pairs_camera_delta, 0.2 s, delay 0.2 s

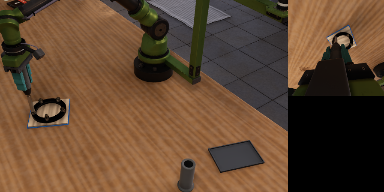R -395 -43 1078, -1 78 63, 18 -62 76, 33. Camera 802, 0 -78 -63

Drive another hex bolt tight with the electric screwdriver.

position x=+0 y=+4 z=+3 rotation rx=-0.1 ry=+0.0 rz=+0.0 grip=-33
